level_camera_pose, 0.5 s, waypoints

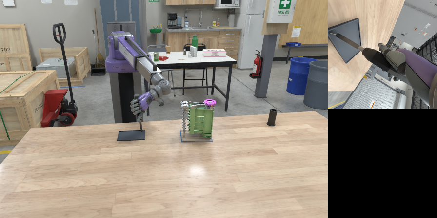R -190 514 1116, -94 34 10, -7 11 -99, 0, tips 65 96 79, 21 44 88, 5 35 82, -11 32 77, -28 39 73. Base. Camera 659, -1 42 91, 100 1 0
R452629529406534510493511401000t500500500i500500500m500500500r500500500l500500500 B500500500

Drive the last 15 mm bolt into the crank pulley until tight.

R451627526413547511502526404000i500498495m500500495r500500495l500500498
